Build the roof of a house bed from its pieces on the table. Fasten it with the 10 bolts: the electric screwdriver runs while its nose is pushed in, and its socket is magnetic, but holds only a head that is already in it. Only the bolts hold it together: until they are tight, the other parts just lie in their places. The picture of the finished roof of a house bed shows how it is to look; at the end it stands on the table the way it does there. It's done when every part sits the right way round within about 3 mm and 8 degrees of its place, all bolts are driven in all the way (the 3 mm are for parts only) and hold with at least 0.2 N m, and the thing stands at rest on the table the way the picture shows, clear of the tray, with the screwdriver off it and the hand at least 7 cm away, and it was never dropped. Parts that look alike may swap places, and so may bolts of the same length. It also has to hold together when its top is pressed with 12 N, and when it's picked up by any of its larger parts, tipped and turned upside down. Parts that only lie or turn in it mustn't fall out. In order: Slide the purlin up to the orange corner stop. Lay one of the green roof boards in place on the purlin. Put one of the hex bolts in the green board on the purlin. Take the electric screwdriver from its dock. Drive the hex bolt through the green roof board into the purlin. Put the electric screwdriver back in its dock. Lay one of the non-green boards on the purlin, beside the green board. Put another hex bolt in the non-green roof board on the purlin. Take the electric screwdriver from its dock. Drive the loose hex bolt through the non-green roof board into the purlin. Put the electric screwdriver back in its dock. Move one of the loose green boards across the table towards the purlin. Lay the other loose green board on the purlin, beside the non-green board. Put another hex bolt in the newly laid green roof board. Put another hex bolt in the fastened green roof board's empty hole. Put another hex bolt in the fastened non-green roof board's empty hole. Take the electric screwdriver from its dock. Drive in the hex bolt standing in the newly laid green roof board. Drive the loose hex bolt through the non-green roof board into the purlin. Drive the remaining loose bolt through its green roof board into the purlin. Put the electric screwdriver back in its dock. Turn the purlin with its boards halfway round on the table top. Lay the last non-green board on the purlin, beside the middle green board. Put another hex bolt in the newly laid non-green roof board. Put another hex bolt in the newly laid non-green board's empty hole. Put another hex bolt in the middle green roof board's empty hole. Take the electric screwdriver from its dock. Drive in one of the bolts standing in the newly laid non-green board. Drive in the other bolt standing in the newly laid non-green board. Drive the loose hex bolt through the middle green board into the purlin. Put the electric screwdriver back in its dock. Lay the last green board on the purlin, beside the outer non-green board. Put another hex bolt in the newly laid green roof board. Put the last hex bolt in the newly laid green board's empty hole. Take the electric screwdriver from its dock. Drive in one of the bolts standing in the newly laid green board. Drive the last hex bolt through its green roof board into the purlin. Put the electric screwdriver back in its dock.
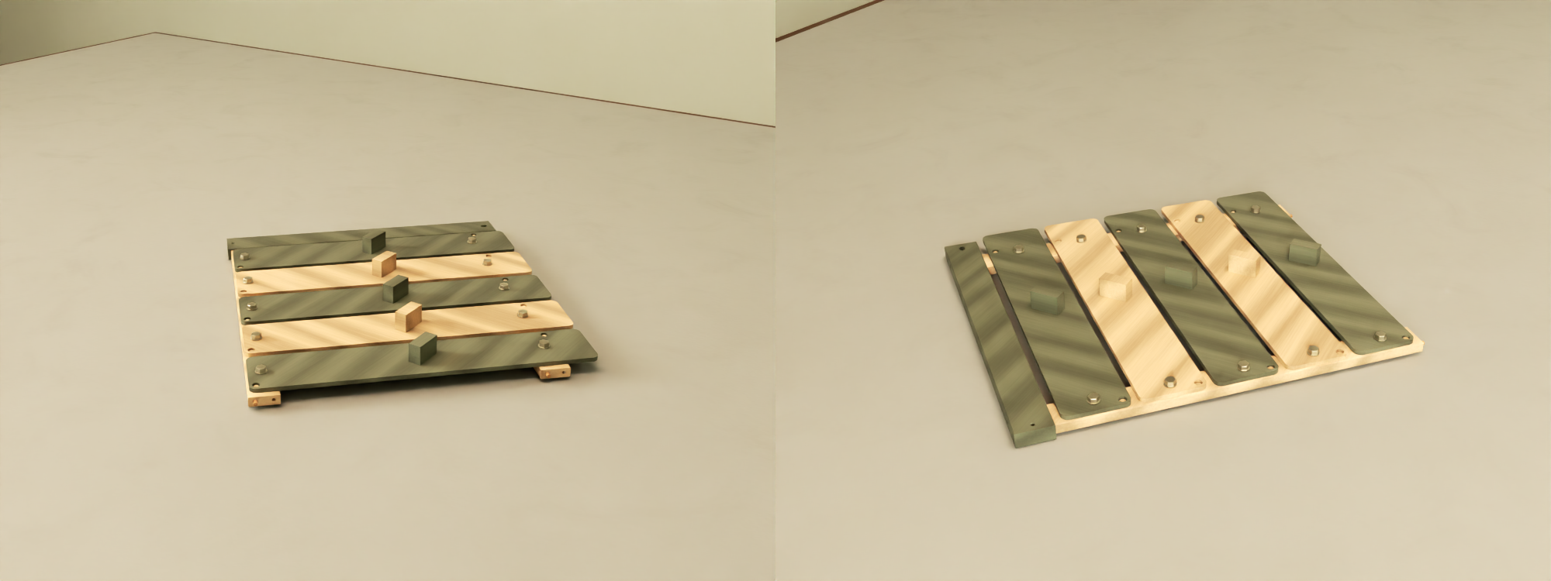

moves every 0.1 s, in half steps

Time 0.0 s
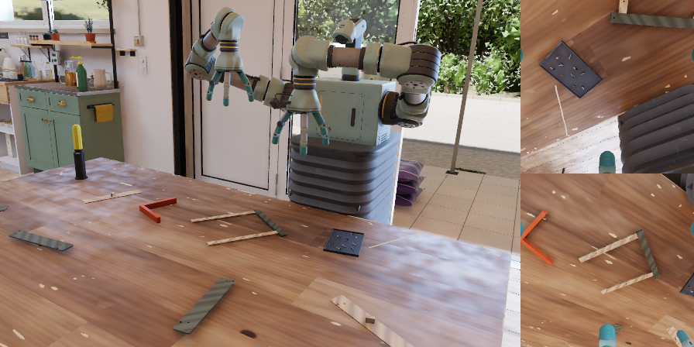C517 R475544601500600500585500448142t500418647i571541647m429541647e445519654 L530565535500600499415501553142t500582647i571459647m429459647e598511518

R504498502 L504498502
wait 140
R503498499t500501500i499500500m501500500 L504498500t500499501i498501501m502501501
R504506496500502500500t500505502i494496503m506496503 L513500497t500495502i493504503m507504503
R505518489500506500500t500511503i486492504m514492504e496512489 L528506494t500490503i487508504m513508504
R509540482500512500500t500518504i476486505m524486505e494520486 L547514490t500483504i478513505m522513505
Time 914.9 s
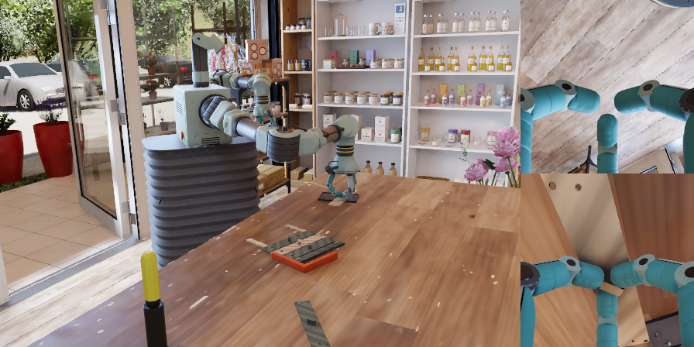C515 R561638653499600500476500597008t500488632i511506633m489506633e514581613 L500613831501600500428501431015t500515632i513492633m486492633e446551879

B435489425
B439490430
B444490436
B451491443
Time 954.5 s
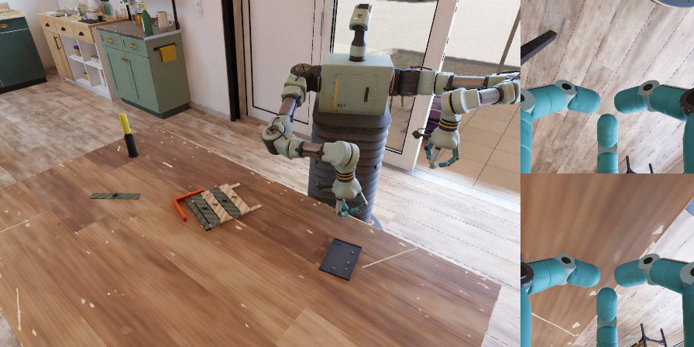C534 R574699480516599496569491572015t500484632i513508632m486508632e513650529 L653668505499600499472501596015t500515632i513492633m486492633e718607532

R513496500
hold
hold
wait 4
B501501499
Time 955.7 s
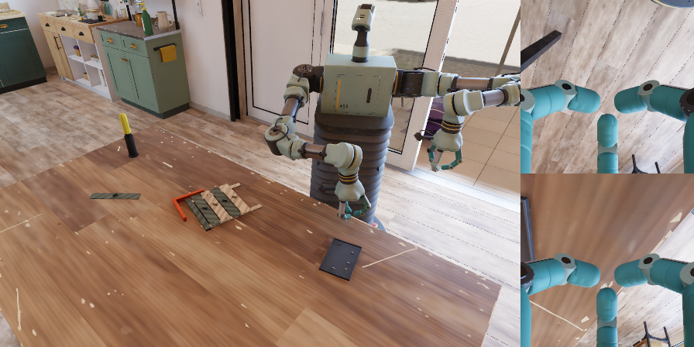C534 R575698474517598495570492570015t500484632i513508632m486508632e516650524 L652668497499600499475501597015t500515632i513492633m486492633e719607520

B541538468
B545541464
B547542462
R496496505 B547542463
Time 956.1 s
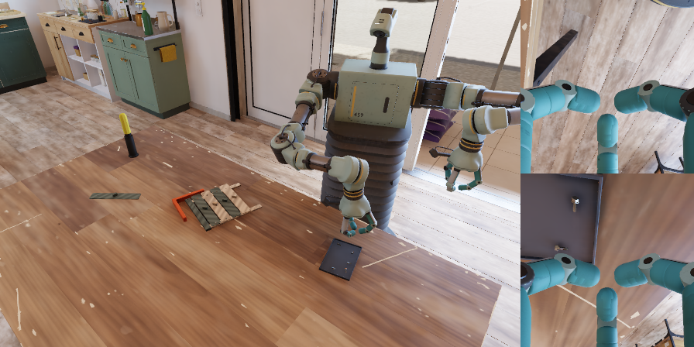C534 R575699454516599494577491563015t500484632i513508632m486508632e520650511 L654668469499600499485500599015t500515632i513492633m486492633e722607486

B544539465
B539535469
B533529475
B524522482
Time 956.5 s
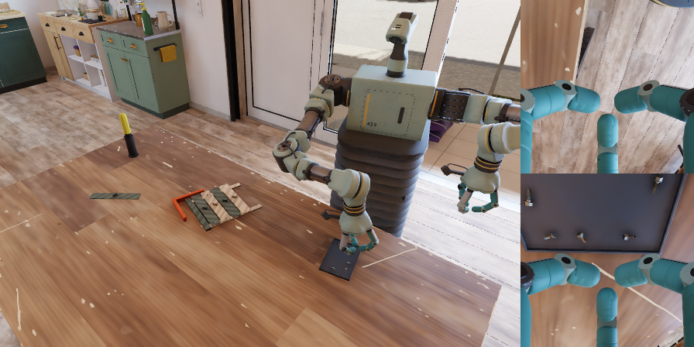C534 R571699438515599493582491556015t500484632i513508632m486508632e522650499 L652669446499600500494500600015t500515632i513492633m486492633e721606455

B514513489
hold
hold
hold
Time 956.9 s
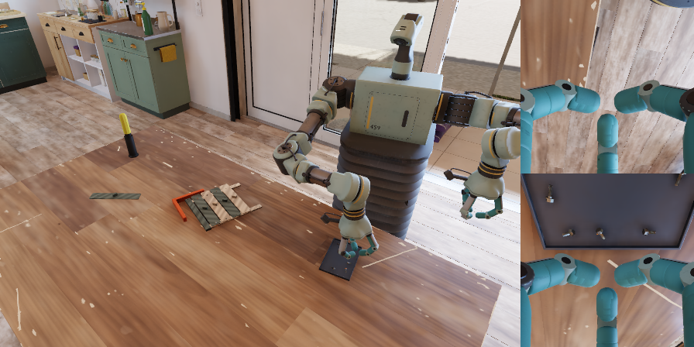C534 R570699434515598492584491554015t500484632i513508632m486508632e522650497 L651668440499600499497501600015t500515632i513492633m486492633e720606449

hold
hold
hold
hold
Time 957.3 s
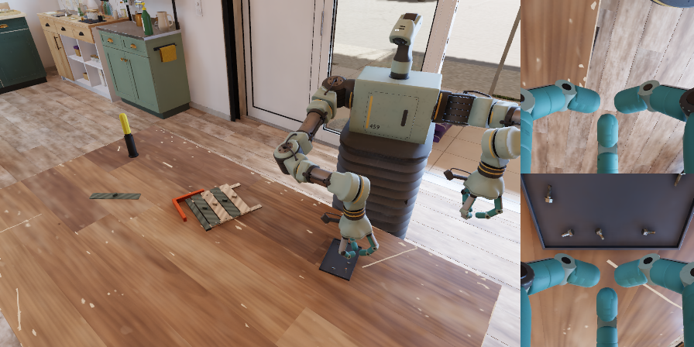C534 R570699433515599492584491554015t500484632i513508632m486508632e523650496 L651668439499600500497500600015t500515632i513492633m486492633e720607449

hold
hold
hold
hold
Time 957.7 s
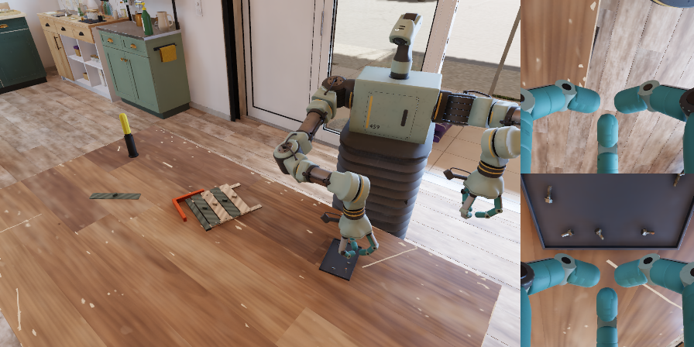C534 R570699434515599492584491554015t500484632i513508632m486508632e523650497 L651668440499600499497501600015t500515632i513492633m486492633e720607449

hold
hold
R499500502
R499506502
R500516500
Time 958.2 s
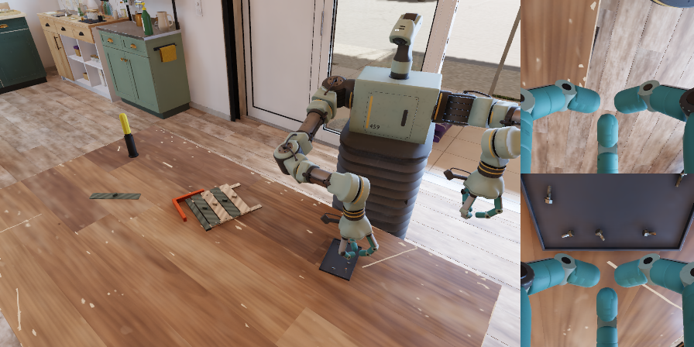C534 R570700433515599492584491554015t500484632i513508632m486508632e523651497 L651668440499600499497501600015t500515632i513492633m486492633e720607449

R501528498500498500500
R501534498
R501532498
R500526500
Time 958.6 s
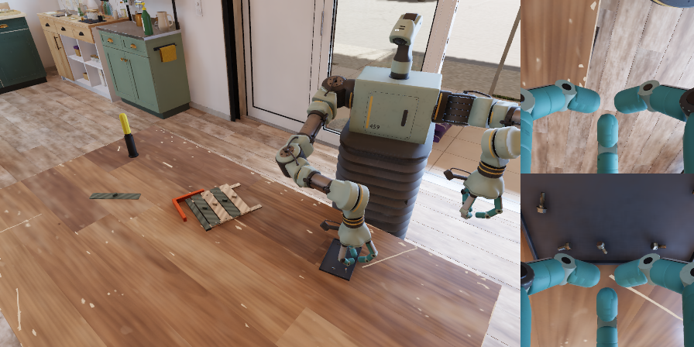C534 R570706433515599492583491554015t500484632i513508632m486508632e524654497 L651668440499600499497501600015t500515632i513492633m486492633e720607449

R500516500
R499506502
hold
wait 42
R499494502
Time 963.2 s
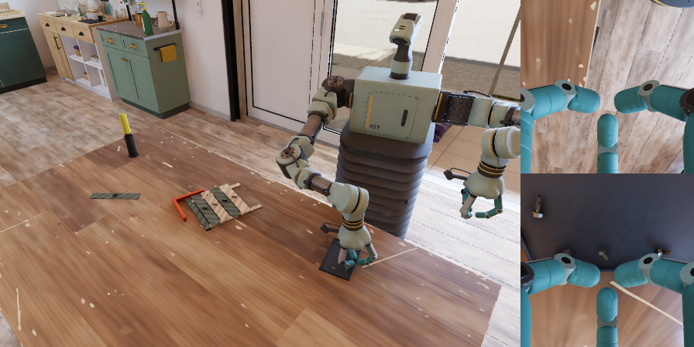C534 R570708432515599492583491554015t500484632i513508632m486508632e525655497 L651668440499600499497501600015t500515632i513492633m486492633e720607449

R499486502
R497474501500504500500
R492464499502510501500
R481462494503524503500e493466489
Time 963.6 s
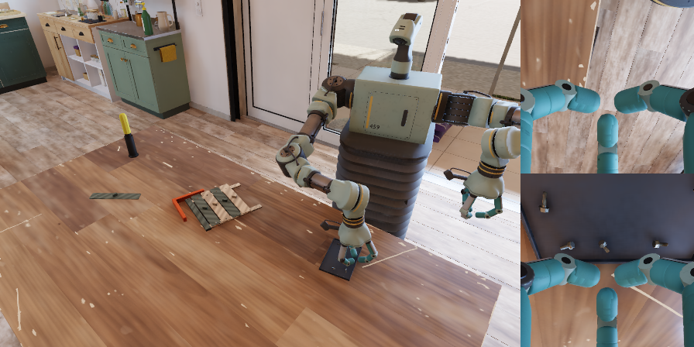C534 R570704432515599492585491552015t500484632i513508632m486508632e524653496 L651668440499600499497501600015t500515632i513492633m486492633e720607449

R466468487505544504500
R454482481506562506500e497468491
R442496477506576506500
R444512477506576506500e506484494
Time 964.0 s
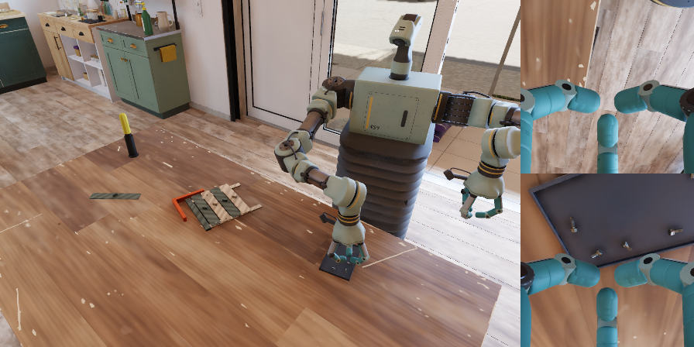C534 R562701428508599492598493519015t500484632i513508632m486508632e523647495 L651668440499600499497501600015t500515632i513492633m486492633e720607449

R451522482504564506500
R468524487501544504500
R482526496499524502500
R494520500499510502500
